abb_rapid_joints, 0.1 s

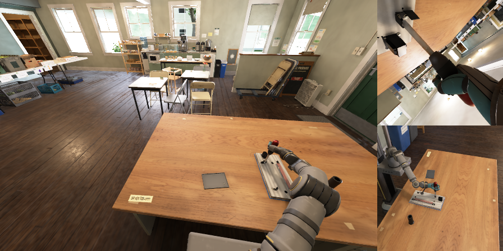R joints 42 63 6 62 101 57 140, 676 -290 169, 94 -33 -6, 33 94 -9, 0, tips 31 55 85, 17 30 60, 5 29 59. Torso joints 505. Base. Camera 27 169 732, 80 11 -59, 13 -99 0
MoveAbsJ [42.1,63.0,5.8,62.3,101.4,56.7,139.6], vmax, fine, tool0;
g_MoveTo 0.0;
Set_thumb [30.9,55.0,85.4];
Set_index [16.6,29.8,59.7];
Set_middle [4.8,28.8,59.5];
Set_torso [504.5];
Set_base [0.0,0.0,0.0];

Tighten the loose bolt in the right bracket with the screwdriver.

MoveAbsJ [42.0,62.6,5.8,62.5,101.2,56.6,140.1], vmax, fine, tool0;
Set_thumb [28.8,61.9,81.2];
Set_index [18.1,36.8,44.7];
Set_middle [5.1,39.7,46.3];
Set_base [0.0,0.2,0.0];
